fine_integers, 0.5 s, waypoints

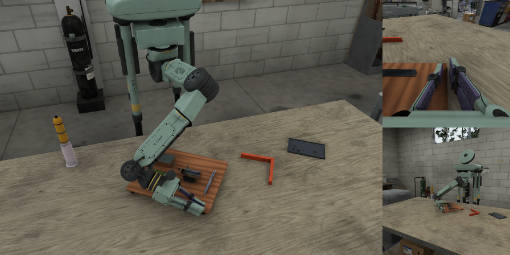R 824 -27 37, 55 75 -37, 81 -59 0, 14. Base. Camera 1392 -207 779, -78 22 -58, 28 96 -1
82362,-2676,3679,-20089,-10134,-13561,1447,0,0,0

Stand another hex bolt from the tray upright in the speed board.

82449,-2693,3663,-20098,-10128,-13558,48,-6,34,1
